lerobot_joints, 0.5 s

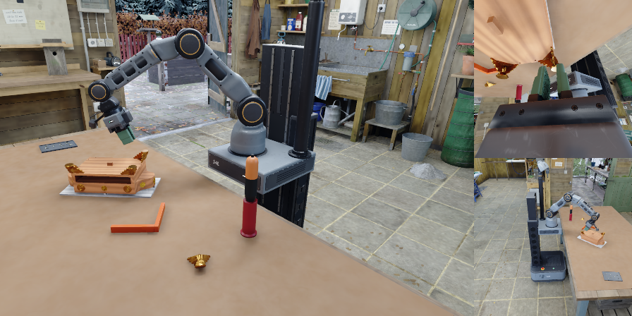R joints 33 37 86 3 79 9, 441 -233 161, -29 25 -92, -68 -73 2, 15. Torso joints 458. Base. Camera 905 814 549, -64 -66 -39, -73 69 3
{"j1.pos": 33.0, "j2.pos": 37.0, "j3.pos": 86.3, "j4.pos": 3.4, "j5.pos": 78.8, "j6.pos": 9.1, "grip.pos": 16, "t1.pos": 458.1, "forward.pos": 0.0, "left.pos": 0.0, "turn_left.pos": 0.0}

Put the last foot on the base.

{"j1.pos": 33.2, "j2.pos": 36.6, "j3.pos": 87.0, "j4.pos": 3.3, "j5.pos": 78.6, "j6.pos": 8.8, "grip.pos": 16, "t1.pos": 458.1, "forward.pos": 3.5, "left.pos": 0.0, "turn_left.pos": 0.1}
